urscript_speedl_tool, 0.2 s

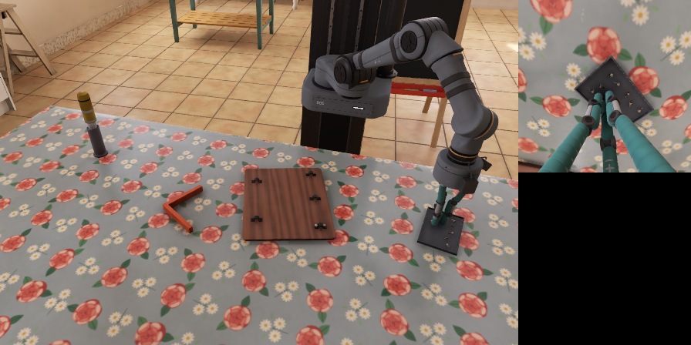R 472 747 772, -1 100 -1, 89 1 -46, 10. Base. Camera 766, -1 60 80, 100 1 0

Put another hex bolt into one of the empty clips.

speedl(in_tool([-0.003, -0.032, -0.076, 0.12, 0.00, -0.31]), a=5)
rq_move(239)
set_base([0.000, 0.000, 0.00])
